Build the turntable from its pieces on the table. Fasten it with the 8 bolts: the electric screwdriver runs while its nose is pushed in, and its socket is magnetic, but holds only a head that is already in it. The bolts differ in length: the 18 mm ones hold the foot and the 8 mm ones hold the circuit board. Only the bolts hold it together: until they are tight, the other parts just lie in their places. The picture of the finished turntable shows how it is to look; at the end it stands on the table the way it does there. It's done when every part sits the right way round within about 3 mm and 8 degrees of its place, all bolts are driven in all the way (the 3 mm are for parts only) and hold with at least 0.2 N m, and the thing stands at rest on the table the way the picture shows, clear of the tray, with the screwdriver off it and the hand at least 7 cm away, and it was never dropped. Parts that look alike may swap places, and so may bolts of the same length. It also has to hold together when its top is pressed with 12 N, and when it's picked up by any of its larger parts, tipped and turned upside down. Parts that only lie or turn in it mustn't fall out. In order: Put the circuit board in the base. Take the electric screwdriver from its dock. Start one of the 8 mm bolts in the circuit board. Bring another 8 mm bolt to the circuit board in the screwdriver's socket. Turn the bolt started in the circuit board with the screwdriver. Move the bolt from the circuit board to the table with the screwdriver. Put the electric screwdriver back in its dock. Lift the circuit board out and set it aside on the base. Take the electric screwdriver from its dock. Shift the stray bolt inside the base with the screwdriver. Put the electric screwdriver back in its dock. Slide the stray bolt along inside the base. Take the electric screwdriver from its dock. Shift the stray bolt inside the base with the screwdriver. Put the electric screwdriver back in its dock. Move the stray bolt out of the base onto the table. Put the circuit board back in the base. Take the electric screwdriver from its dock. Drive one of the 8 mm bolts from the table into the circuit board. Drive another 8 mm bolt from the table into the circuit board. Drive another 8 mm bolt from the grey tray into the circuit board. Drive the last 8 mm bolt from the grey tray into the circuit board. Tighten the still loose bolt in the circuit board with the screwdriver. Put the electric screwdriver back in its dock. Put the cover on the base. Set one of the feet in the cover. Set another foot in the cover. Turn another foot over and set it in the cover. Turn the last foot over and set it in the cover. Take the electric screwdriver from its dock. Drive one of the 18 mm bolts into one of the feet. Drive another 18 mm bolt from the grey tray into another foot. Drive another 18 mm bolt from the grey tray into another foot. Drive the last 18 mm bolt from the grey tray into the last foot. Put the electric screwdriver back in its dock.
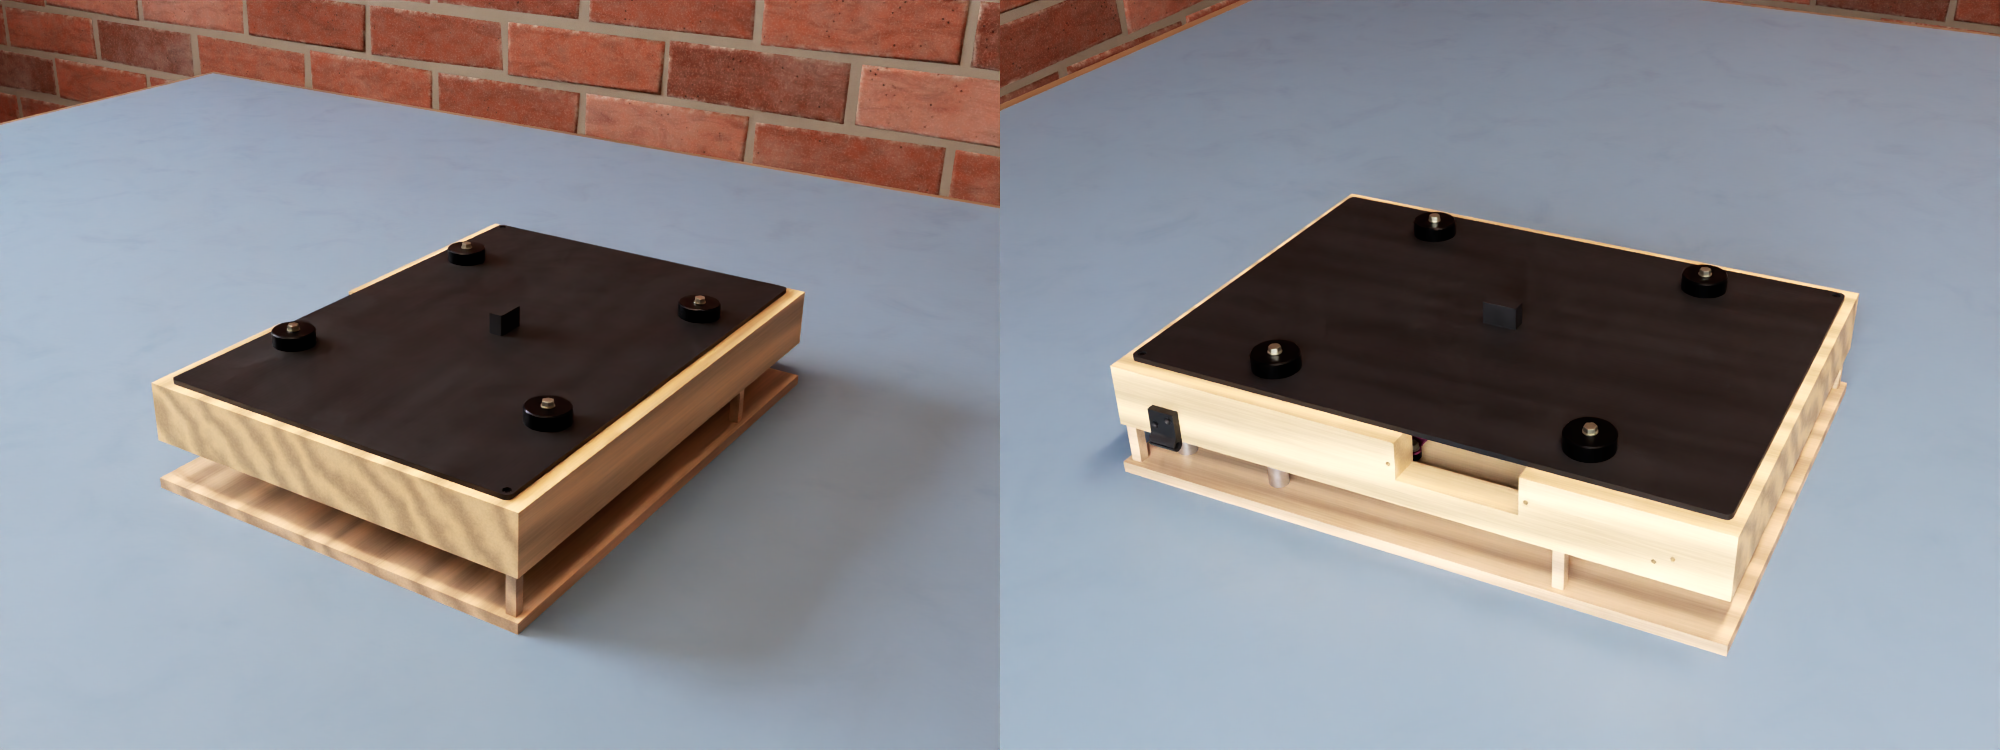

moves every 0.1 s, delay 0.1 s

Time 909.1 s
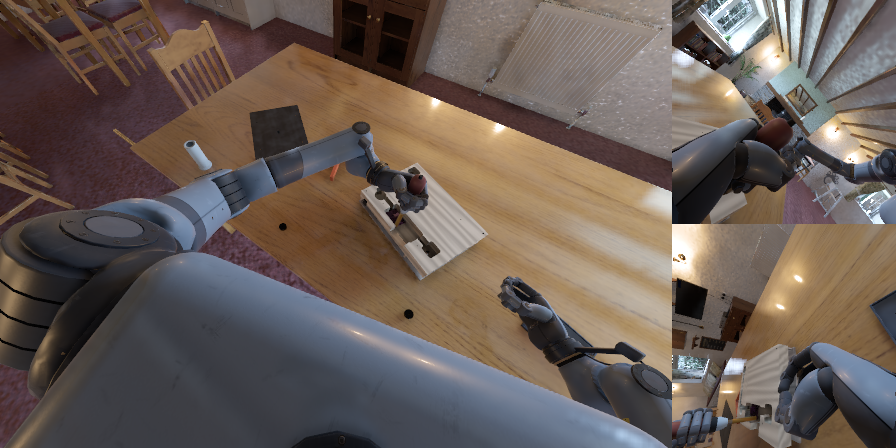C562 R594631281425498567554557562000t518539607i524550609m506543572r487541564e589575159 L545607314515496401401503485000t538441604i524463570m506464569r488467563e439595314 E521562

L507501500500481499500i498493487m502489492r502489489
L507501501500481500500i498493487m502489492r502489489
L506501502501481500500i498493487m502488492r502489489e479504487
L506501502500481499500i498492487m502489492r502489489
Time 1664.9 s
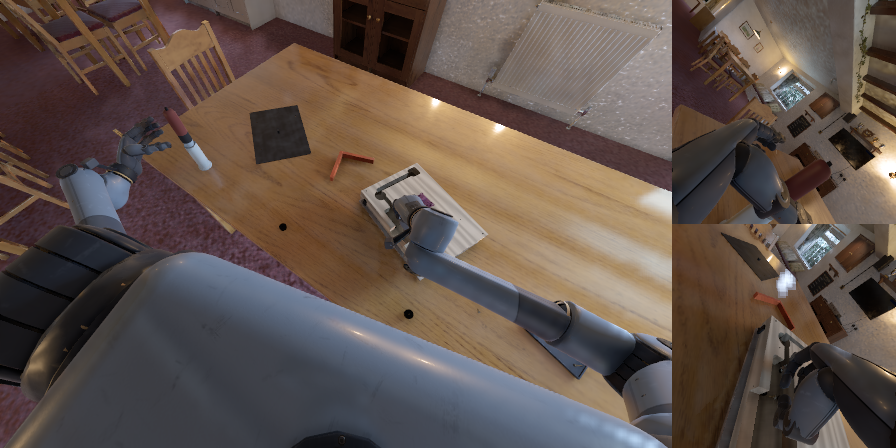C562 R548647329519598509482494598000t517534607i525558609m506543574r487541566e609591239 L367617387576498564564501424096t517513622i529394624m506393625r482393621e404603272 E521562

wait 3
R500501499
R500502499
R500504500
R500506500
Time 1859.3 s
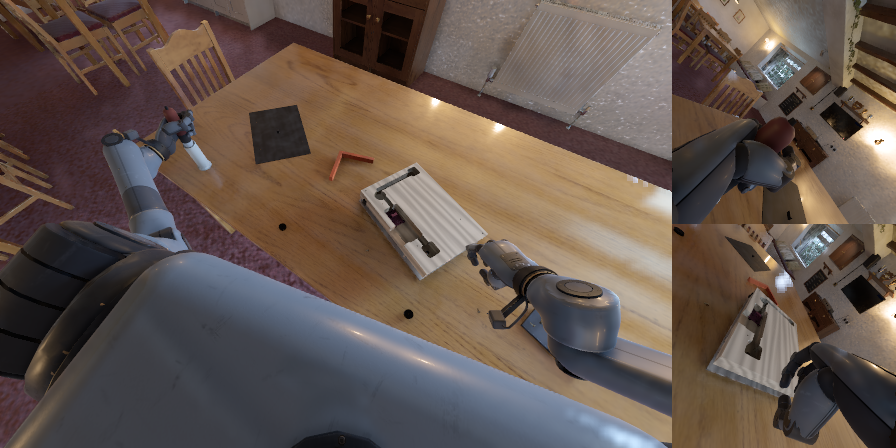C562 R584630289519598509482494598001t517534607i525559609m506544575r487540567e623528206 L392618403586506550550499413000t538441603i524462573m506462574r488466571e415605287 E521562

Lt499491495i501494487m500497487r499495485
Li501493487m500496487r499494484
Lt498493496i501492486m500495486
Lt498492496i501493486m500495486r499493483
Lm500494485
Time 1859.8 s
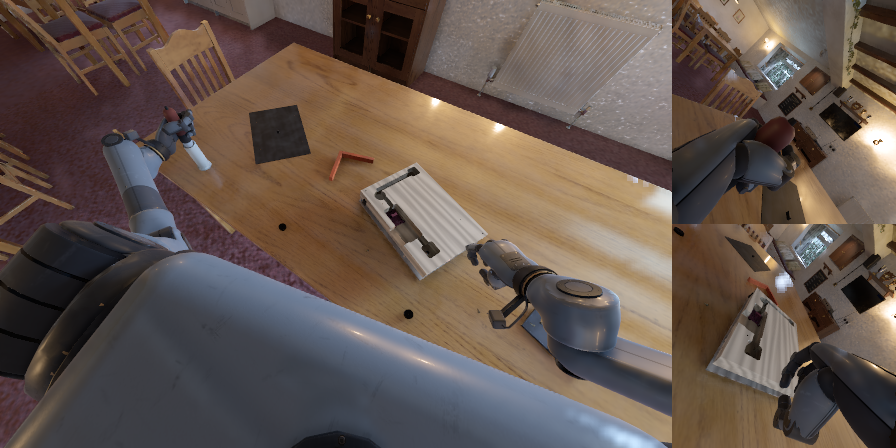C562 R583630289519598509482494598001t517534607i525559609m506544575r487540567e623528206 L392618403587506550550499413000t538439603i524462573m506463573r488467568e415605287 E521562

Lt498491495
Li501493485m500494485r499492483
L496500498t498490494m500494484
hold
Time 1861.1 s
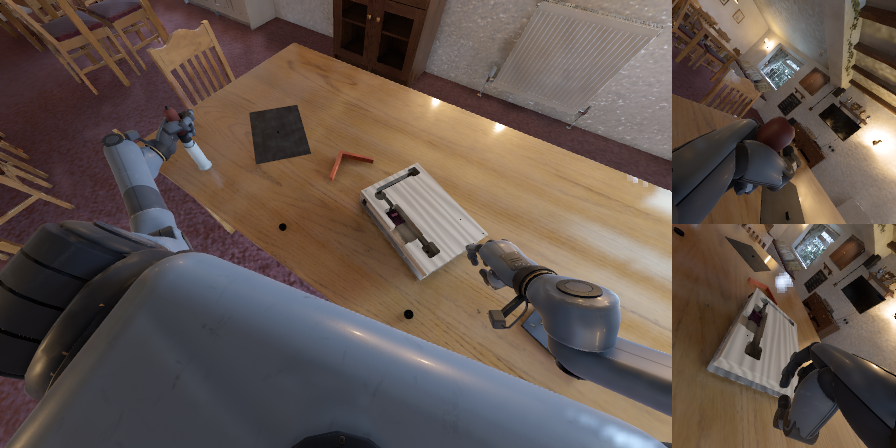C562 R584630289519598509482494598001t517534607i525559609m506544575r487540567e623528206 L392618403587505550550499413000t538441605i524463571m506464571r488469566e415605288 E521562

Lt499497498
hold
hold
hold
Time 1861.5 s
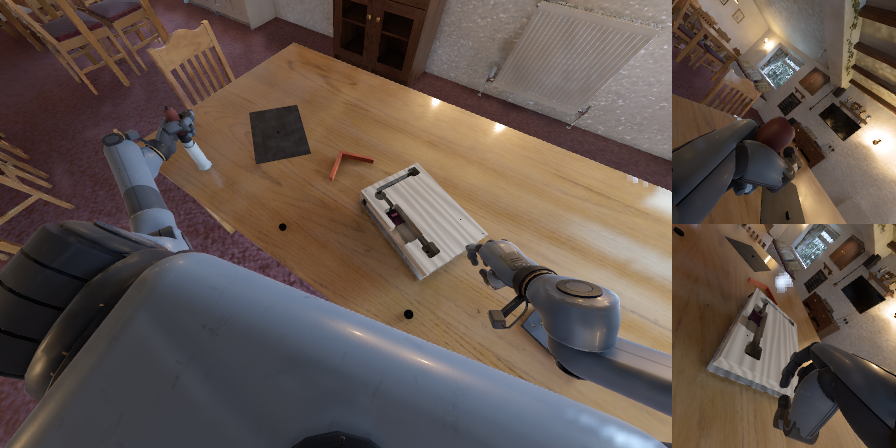C562 R584630289519598509482494598001t517534607i525559609m506544575r487540567e623528206 L392618404587506549550499413000t539442605i524464571m506465570r488469566e415605288 E521562

hold
hold
Lr499491485
Lm500493485
hold
hold
Li501492485
hold
hold
Lr499491486
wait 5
Lm500493486
hold
hold
Li501492486
hold
hold
Lr499491486
hold
hold
hold
Lm500492486r499490487
hold
hold
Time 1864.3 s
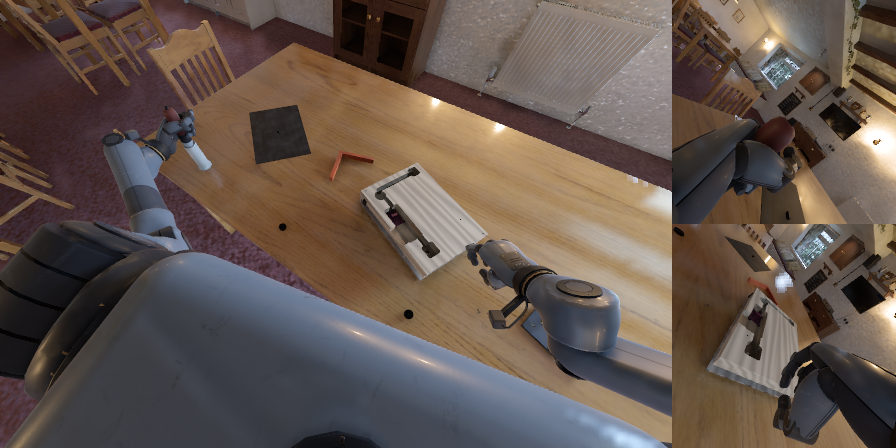C562 R584630289519598509482494598001t517534607i525559609m506544575r487540567e623528206 L392618403587506549550499413000t538442605i524464571m506464571r488468566e415605288 E521562

Lr499491486
Lt498495498
Lt498494497
Lt498495498i501492486
Lt499495498
Lt499496498
hold
hold
Lm500493485
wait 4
L495498497
L495494497
L495488498r499491485
L496482497
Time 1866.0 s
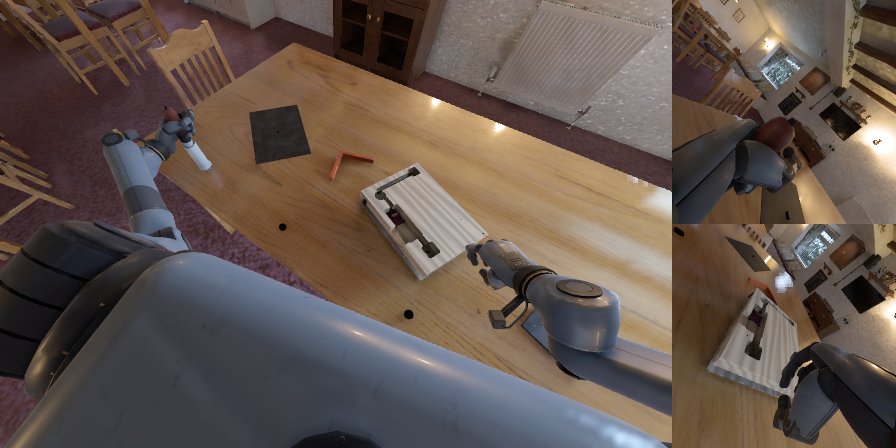C562 R584630289519598509482495598001t517534607i525559609m506544575r487540567e623528206 L392617403587505550550499413000t538443605i524464571m506464571r488468566e415605287 E521562

L497475497499500502500t499495498
L497469497t499494497
L497463498t498493497
L497460498t498492496
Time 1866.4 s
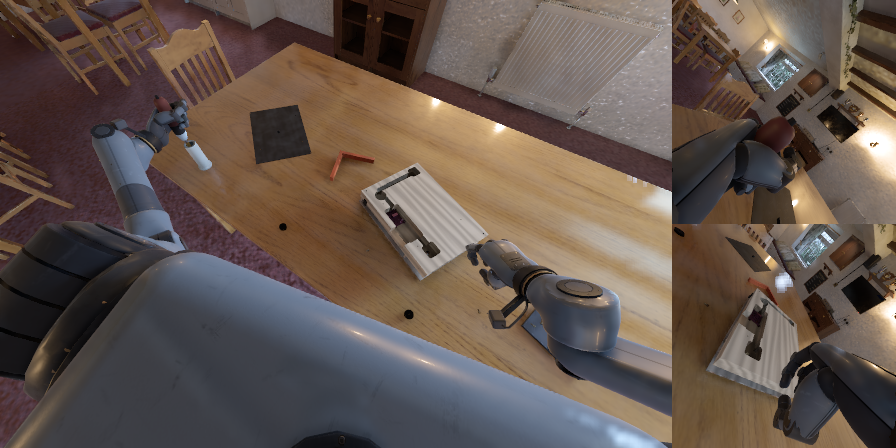C562 R584630289519598509482495598001t517534607i525559609m506544575r487540567e623528206 L392608403587504549550499413000t538443605i524464571m506464571r488469566e415605285 E521562

L498461497498500503500t498491495
L502464494498501503500t498490495
R500500499 L511472489499504503500t498489494
L522479483499508502500t499494497
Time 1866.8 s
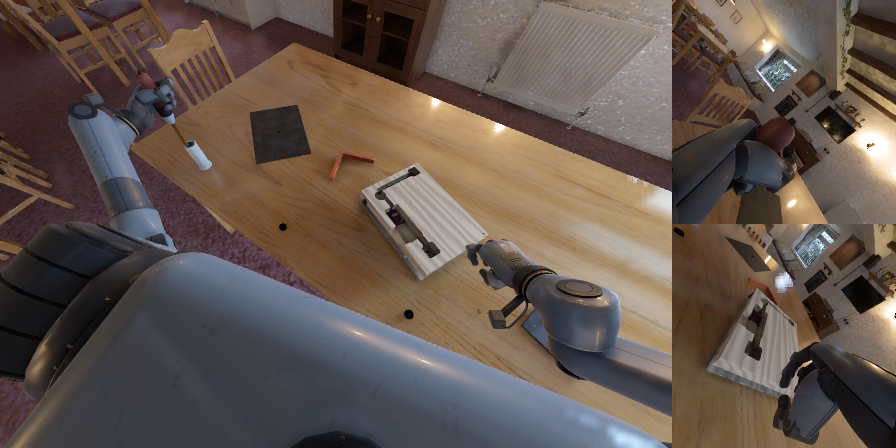C562 R584630289519598509482494598001t517534607i525559609m506544575r487540567e623528206 L393591401588506548548499412000t538442605i524464571m506465570r488469565e411604282 E521562

L532489478499511501500t499496498
R501500499 L539494476500513500500
L540496473501515500500t499496498
L539496471501515500500r499490487
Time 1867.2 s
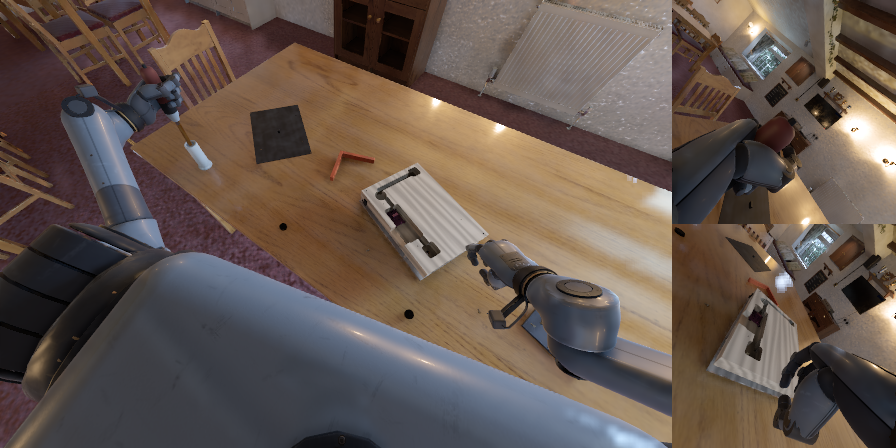C562 R584630289519598509482494598001t517534607i525559609m506544575r487540567e623528206 L408586392594506533533499406000t538442605i524464571m506465570r488469565e413608275 E521562

L538497471501515500500
R500500500 L538498471500515500500
L540498472500515499500
L541498473501515499500
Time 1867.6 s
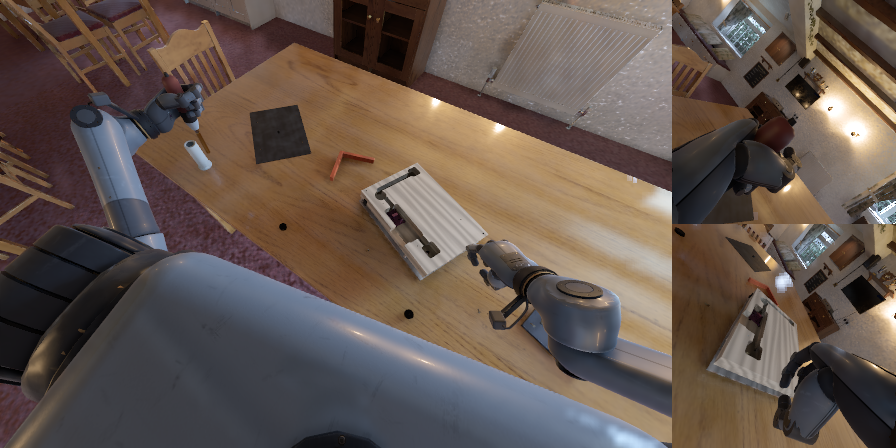C562 R584630289519598509482494598001t517534607i525559609m506544575r487540567e623528206 L423586380599505514514499401000t538443605i524464571m506465570r488469565e415610270 E521562

L541499471501515500500
L541499471501515500500
L541500473500514500500r499490488
L541499474500514500500m500492486
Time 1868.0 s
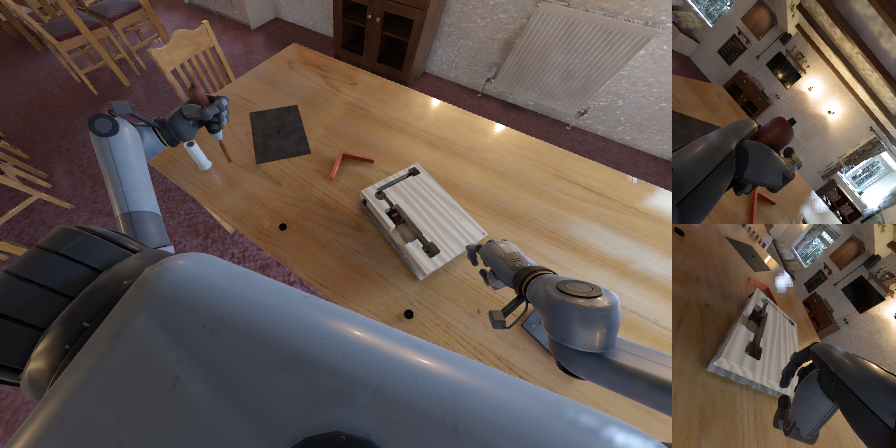C562 R584630289519598509482494598001t517534607i525559609m506544575r487540567e623528206 L443586366599504490490500400000t538443605i524464571m506465570r488469565e419613263 E521562

L541498473501515500500
L540497472501515499500
L540498470500515500500
L539499469500515500500
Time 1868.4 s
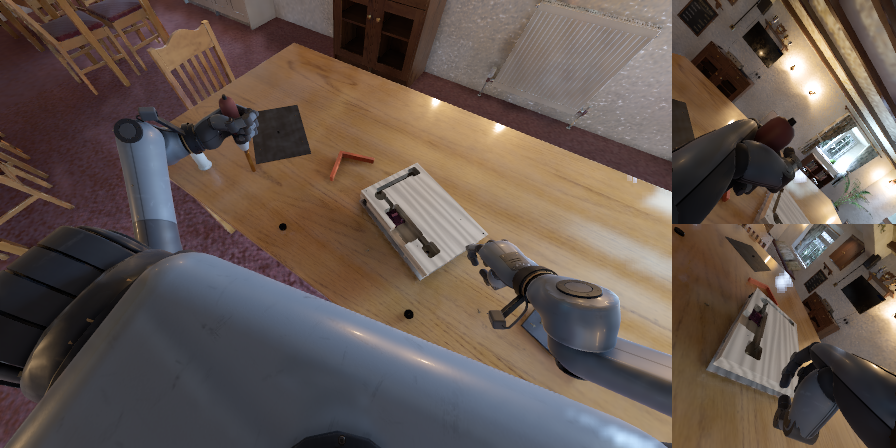C562 R584630289519598509482494598001t517534607i525559609m506544575r487540567e623528206 L461585353595502469469500405000t538443605i524464571m506465570r488469565e422615259 E521562

L539500470501514500500
L540499471501514500500
L541498471500514500500
L541497471500514499500
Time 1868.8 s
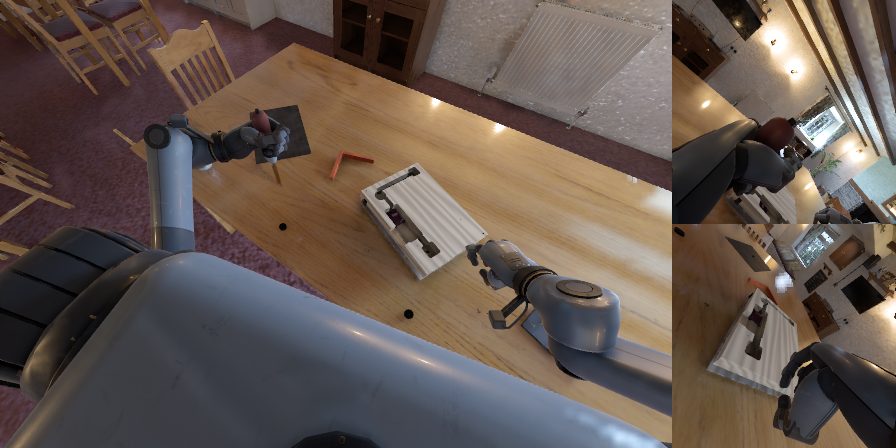C562 R584630289519598509482494598001t517534607i525559609m506544575r487540567e623528206 L479585339586501449449501414000t538443605i524464571m506465570r488469565e425616257 E521562

L541496471500514499500
L540497472500514500500
L541499472501514500500
L541499473501514500500e511502506
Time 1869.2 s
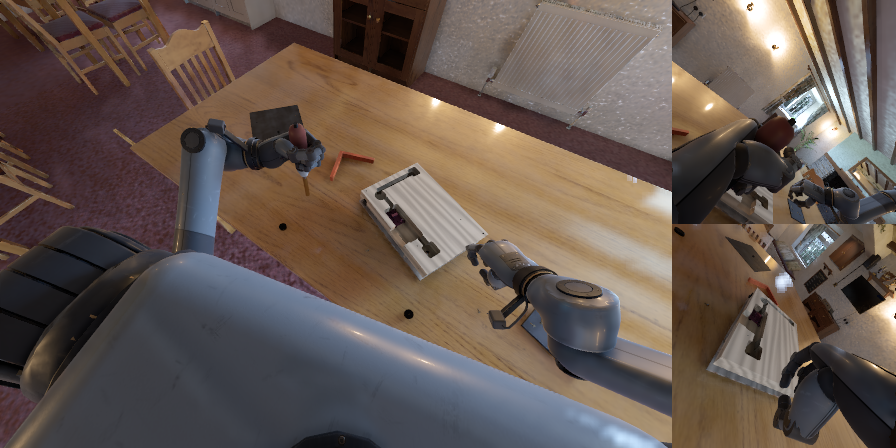C562 R584630289519598509482494598001t517534607i525559609m506544575r487540567e623528206 L497584326573500432432501427000t538443605i524464571m506465570r488469565e428617257 E521562

L541499473500513500500
L541498472500513500500r499490489
L540496470501514500500m500492487
L539496470501514500500
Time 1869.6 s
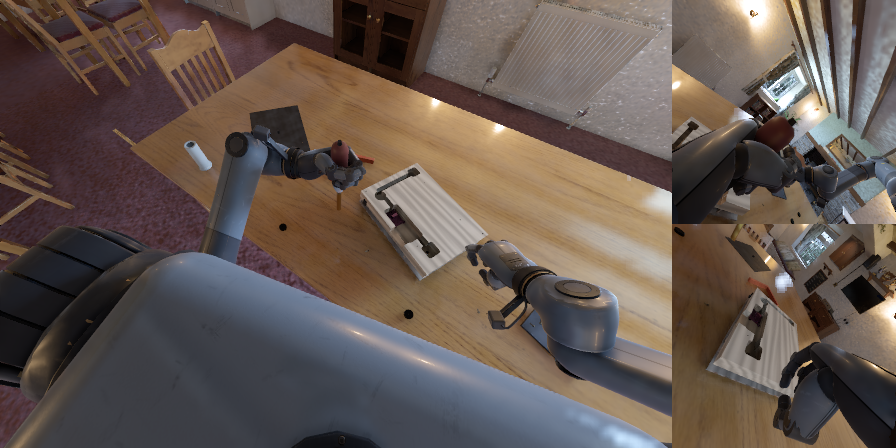C562 R584631289519598509482494598001t517534607i525559609m506544575r487540567e623529207 L515584313557498418418502443000t538443605i524464571m506465570r488469566e433618261 E521562

L540498471500513500500i501492487e506500520
L540499472500513500500
L542498472500513500500
L544497471500513500500e519498526
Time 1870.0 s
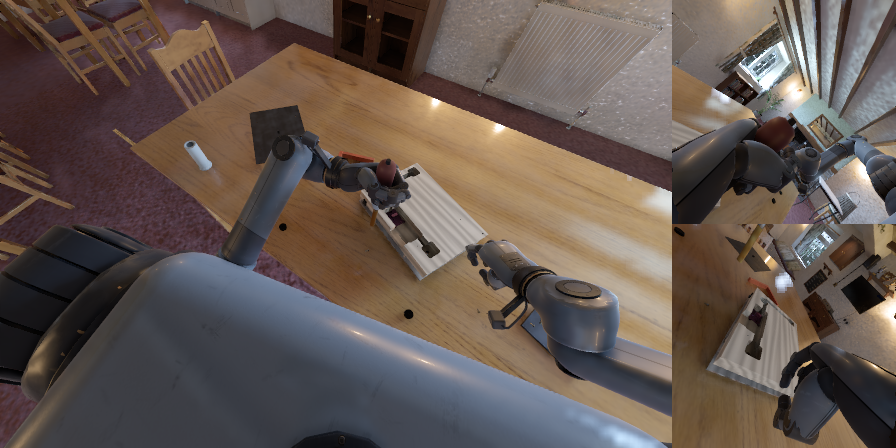C562 R584630289519598509482494598001t517534607i525559609m506544575r487540567e623528206 L532583299537497407407503462000t538443605i524464571m506465570r488469566e439619270 E521562

L543498470501513500500e515495532
L539500472501512501500e516493532
L537500475500511500500e519491532
L532500479500510500500e517489532
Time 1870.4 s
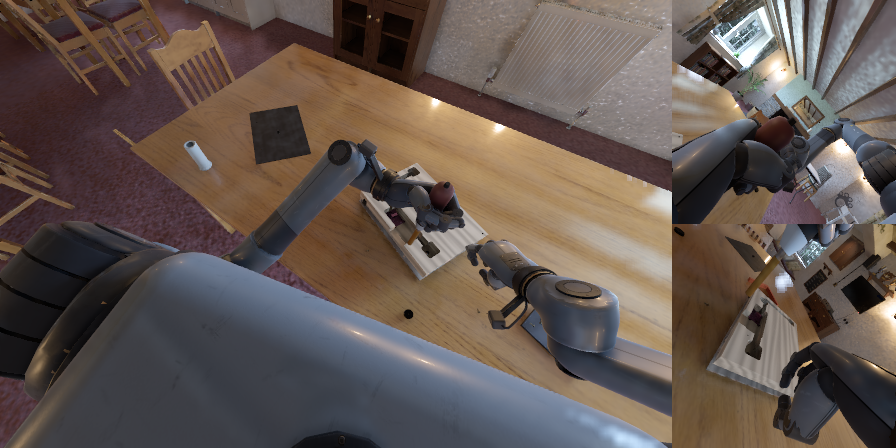C562 R584630289519598509482494598001t517534607i525559609m506544575r487540567e623528206 L550583286517497402402503483000t538443605i524464571m506465570r488469566e447616283 E521562

L522501486501506501500e512491524
L513501492501503500500
hold
L501499499
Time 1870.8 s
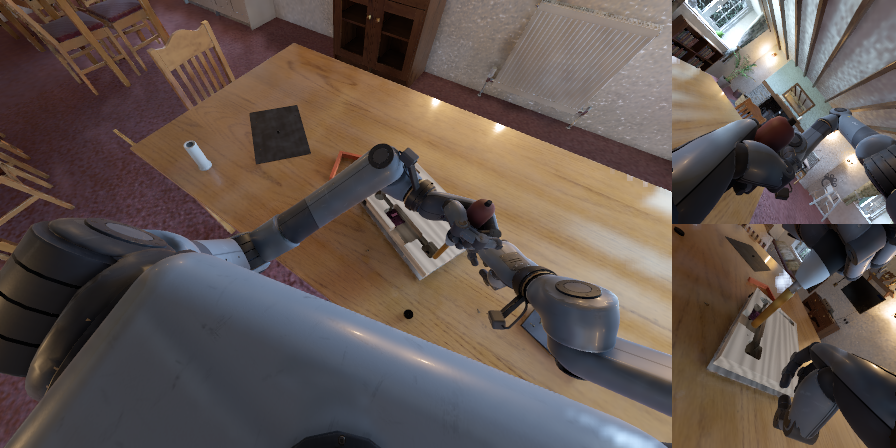C562 R584630289519598509482494598001t517534607i525559609m506544575r487540567e623528206 L558583280507496400400503493000t538443605i524464571m506465570r488469566e452613289 E521562

hold
hold
hold
hold
hold
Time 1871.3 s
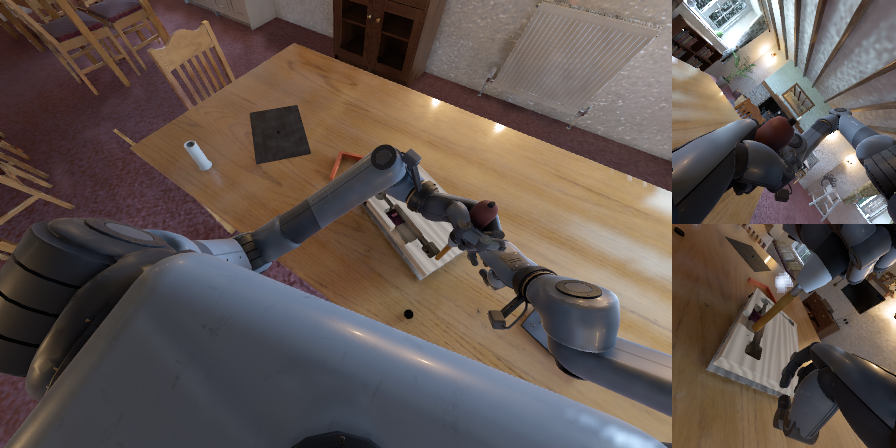C562 R584630289519598509482494598001t517534607i525559609m506544575r487540567e623528206 L559583280508496400400503492000t538443605i524464571m506465570r488469566e452613289 E521562

L499499500502500500500
hold
Lr499490488
Li501492486
L500499500
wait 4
